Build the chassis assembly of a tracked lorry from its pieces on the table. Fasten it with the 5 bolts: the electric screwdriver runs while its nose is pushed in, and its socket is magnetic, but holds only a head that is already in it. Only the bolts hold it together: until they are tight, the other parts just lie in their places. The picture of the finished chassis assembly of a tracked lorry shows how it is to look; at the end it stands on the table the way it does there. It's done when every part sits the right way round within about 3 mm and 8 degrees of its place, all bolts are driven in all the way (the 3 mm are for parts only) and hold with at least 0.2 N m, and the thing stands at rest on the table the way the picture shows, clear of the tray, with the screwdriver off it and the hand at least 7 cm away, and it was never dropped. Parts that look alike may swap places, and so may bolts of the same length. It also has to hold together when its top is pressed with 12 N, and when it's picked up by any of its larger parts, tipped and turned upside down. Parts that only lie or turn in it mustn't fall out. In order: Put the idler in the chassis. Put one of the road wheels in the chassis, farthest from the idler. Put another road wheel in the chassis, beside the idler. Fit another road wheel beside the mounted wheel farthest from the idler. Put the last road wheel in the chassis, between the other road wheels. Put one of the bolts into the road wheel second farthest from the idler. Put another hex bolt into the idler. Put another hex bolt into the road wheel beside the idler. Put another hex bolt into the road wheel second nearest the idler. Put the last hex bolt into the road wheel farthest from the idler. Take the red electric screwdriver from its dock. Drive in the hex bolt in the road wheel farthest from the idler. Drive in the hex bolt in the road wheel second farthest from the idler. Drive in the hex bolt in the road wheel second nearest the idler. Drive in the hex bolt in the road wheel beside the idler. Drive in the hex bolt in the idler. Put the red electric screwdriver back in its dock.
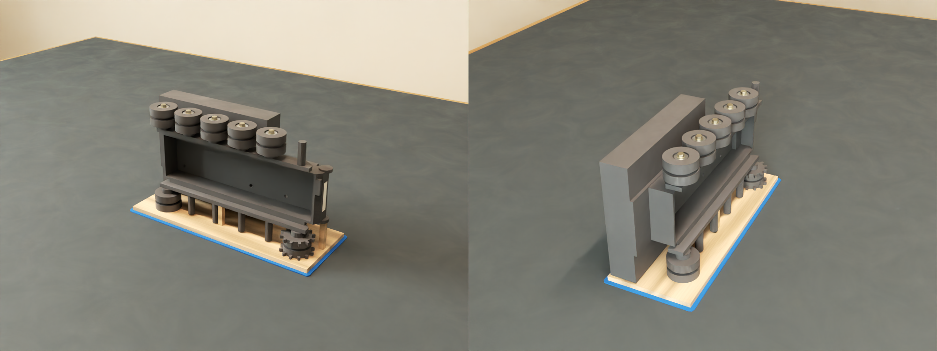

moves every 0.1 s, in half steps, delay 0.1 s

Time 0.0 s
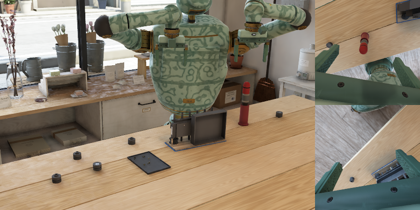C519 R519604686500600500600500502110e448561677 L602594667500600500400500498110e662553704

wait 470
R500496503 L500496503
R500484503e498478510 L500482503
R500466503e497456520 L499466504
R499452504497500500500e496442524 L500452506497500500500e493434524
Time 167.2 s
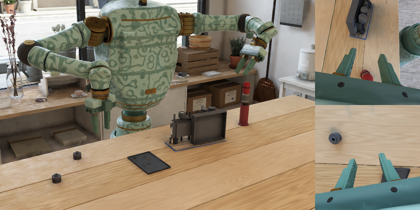C519 R450646595500600500567500574046e383577620 L593608670447577465454508588046e613566760

R421536468499514501500
R438536477499508501500
R459528487
R479518493
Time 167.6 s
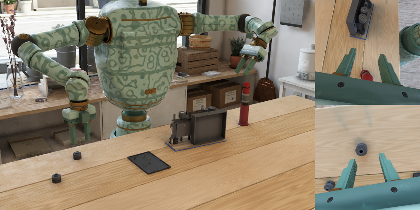C519 R431655587500600500575500566046e377572626 L593608670447577465454508588046e613566760

R492510497
hold
hold
hold
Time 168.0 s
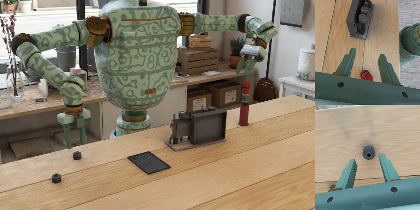C519 R429657587500600500575500566046e377572626 L593608669447577466454508588046e613566760

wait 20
R499502501
R500508503
R503518503
R501530501
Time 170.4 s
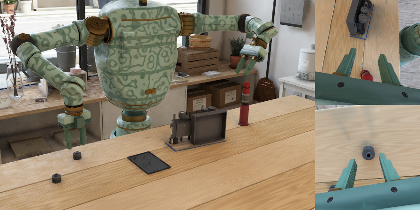C519 R430658587500600500575500566046e377573626 L593608670447577466454508588046e613566760

R500538503
R500540503
R501532501
R500520500
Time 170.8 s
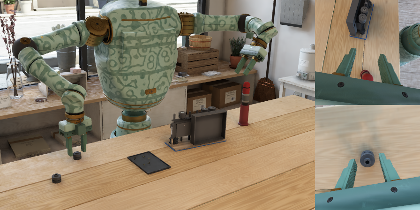C519 R430666587500600500575500566046e379576625 L593608669447577466454508588046e613566760

R500510500
hold
hold
R499498501500502500460
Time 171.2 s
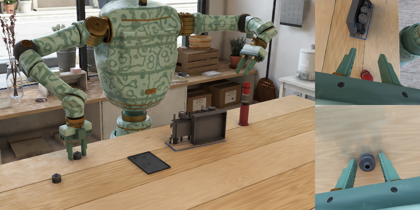C519 R430669587500600500575500566046e380578624 L593608669447577466454508588046e613566760

R499500501500502500460
R500500500500500500460
hold
hold
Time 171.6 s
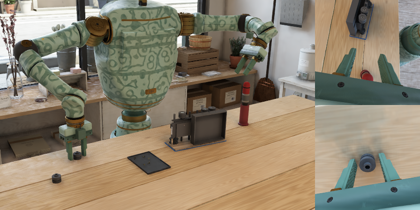C519 R430669587500600500575500566034e380578624 L593608669447577466454508588046e613566760

R499498501499500499471
hold
R500500500500500500500
R501500501
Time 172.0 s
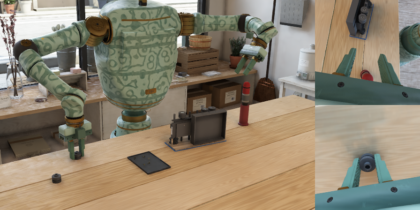C519 R430669587500600499575500566029e379577625 L593608670447577466454508588046e613566760

hold
hold
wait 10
R500494500 L492498497
R501486501 L480496494
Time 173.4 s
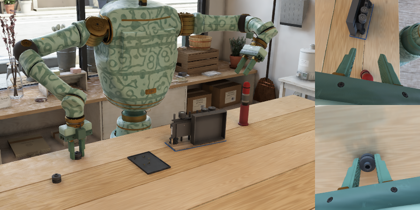C519 R430669587500600500575500566029e379577624 L593608669447577465454508588046e613566760

R507470507503500497500 L458496488496500504500
R518454513506500492500 L434494478491500511500
R538440522511500483500 L411490469486500522500
R560432533517500475500 L394484464477500534500
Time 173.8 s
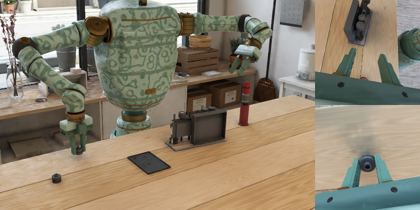C519 R433661589504600502575495566029e377574626 L581607665442572462454509588046e613568758

R577430542522500468500 L386480461471500545500e500528489
R589432550526500463500 L387478459466500553500
R594432553527500459500 L393478459463500553500e495570477
R596434555527500459500 L399478459464498552500e486600472
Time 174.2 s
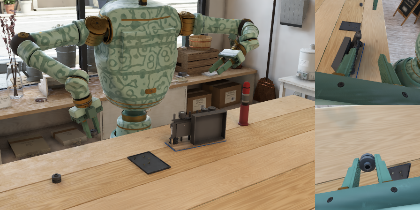C519 R447648597524596516572471563029e377571626 L560603658425545452451511587046e613573756

R596434555527500459500 L413478465471498545500e476608470
R598434555529500458500 L428482470477498534500e468600470
R597438553529500458500 L449488477484498524500
R594442553527500459500 L472494486491498514500e480548486
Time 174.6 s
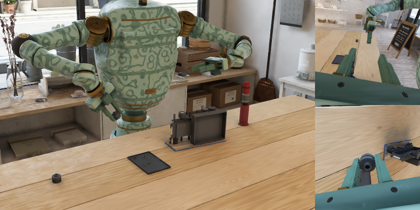C519 R468634609551579534559440554029e379573624 L540599650416508446447513584046e609594749

R594440553526500458500 L486498494
R596436555526500458500 L494498500
R596436555527500459500
R596440555527502459500
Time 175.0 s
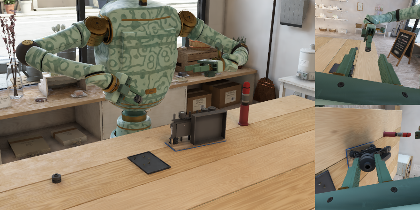C519 R489621621571553547536416540029e384579621 L536598648416501445446513583046e606600747

R596442555527502459500e545554481
R594444556526500461500e555570488
R591446553524500465500e565590498
R587452549520502472500e572598508
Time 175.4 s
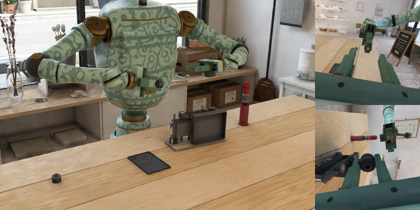C519 R510608633581521555510403522029e394591617 L536598648416501445446513583046e606600747

R577460545513502479500 L500500500
R566470539507502487500
R548482529504502493500
R530490519
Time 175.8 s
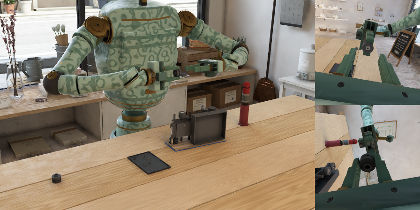C519 R527600642583502555494401512029e409606617 L536598648416501445446513583046e606600747

R514494509
R506498503
R501500501
hold
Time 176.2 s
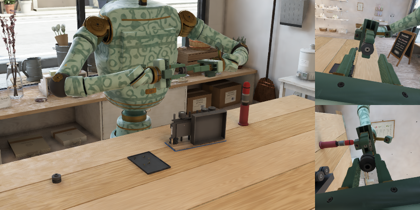C519 R531598644584500555493401511029e413608616 L536598648416501445446513583046e606600747

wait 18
L497500500
L490500496
L480500491e492516483
L469498483
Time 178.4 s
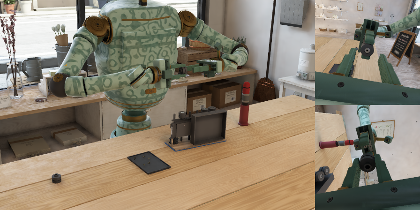C519 R531599645584500555493401511029e413608616 L535598647416501445446513583046e606600746

L465498476e486524466
L471498478
L482498487
L492498494
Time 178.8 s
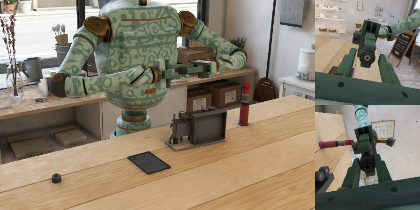C519 R531599644584500555493401511029e413608616 L528598643416501445446513583046e603605740

L497500500
hold
L501500501500500500460
L500498500500500500460
L499498501500500500463
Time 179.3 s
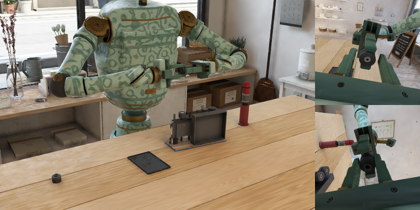C519 R531599644584500555493401511029e413608616 L528598642416501445446513583037e603605738

hold
hold
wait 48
R500500500500500500515
hold
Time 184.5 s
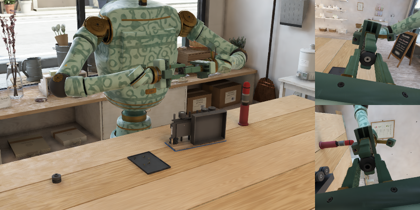C519 R531598644584500555493401511029e413608616 L528598642416501445446513583029e603605738

hold
L500500500
R499498501
R493498499 L503500503
R486498491 L507500504
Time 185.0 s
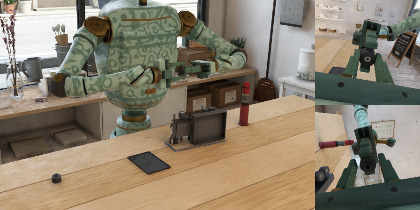C519 R531598644584500555493401511044e413608616 L528598642416501445446513583029e603605738

R469500480499500501500 L513506504504500493500
R455502468499500504500 L517512503510500485500
R441510454494500508500 L516522496519502470500
R431520444490500515500 L514534489527502459500
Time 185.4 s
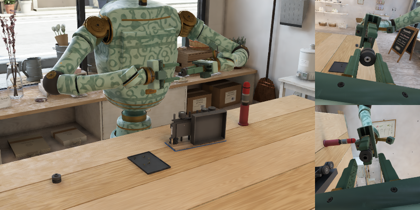C519 R523599639584503555495401512044e407606617 L531600643417510446447513584029e605601739

R423528436486498522500 L512544480533500448500
R417534430481498530505 L509548475539500440500
R416538426478500532500 L509550472542500437500
R417542421477500534497 L510548470542498437500
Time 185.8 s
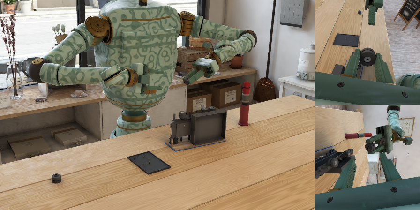C519 R506605624581524553513404524049e394594618 L533610638429554455452511587029e610581727

R419544423477500534500 L507548473542498437500
R417546424476500535500 L507546476542500437500
R417546424477500537500 L507546479540500438500
R417544424477500537500 L507544482539500440500
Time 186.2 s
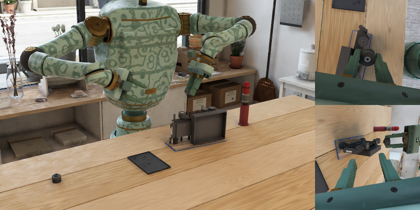C519 R488615608572552546536415539046e387584619 L536621632464591477456505590029e602562704

R417546424477500537500 L507540487532500449500
R416546423477500537500 L504536490524500462500
R419546423476500535500 L501528496517500478500
R419548420476500535500 L499520499507500490500
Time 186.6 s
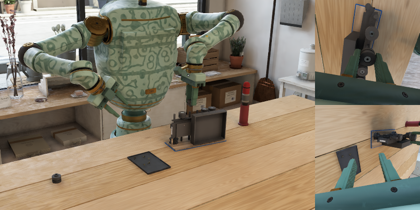C519 R470625591555575536555435552046e386580619 L537630629498600499456500590029e584554685

R417548421477500537500 L497512500501500496500
R416544423477500537500
R415544421474500537500
R416544420474500537500
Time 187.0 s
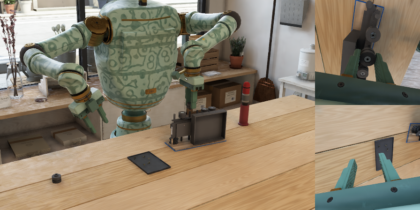C519 R452635574533592522569460561046e387580618 L537632628501600500456500590029e580554682

R419546420476500535500
R417548421477500534500
R420550424481500530500e526512486
R427548429484500524500
